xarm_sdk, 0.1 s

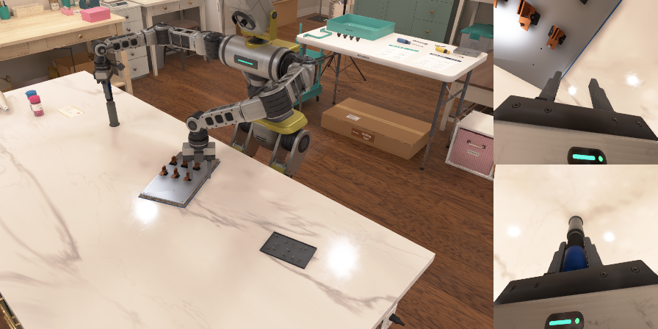R 353 -613 914, -1 0 -100, 71 71 0, 31. L 434 75 831, 3 1 -100, -72 69 -2, 53. Base. Camera 1246 1035 1683, -62 -56 -54, -67 74 0
right.set_servo_cartesian([352.8, -612.5, 913.6, -179.8, -0.3, 135.1])
right.set_gripper_position(239)
left.set_servo_cartesian([434.5, 74.5, 831.3, -178.8, 1.6, -134.0])
left.set_gripper_position(408)
base.move(0.0, 0.0, 0.0)

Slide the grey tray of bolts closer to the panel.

right.set_servo_cartesian([353.2, -612.1, 913.4, -180.1, -0.2, 135.0])
right.set_gripper_position(0)
left.set_servo_cartesian([438.4, 129.6, 830.4, -177.6, 1.3, -116.9])
left.set_gripper_position(516)
base.move(0.0, -0.1, 0.0)
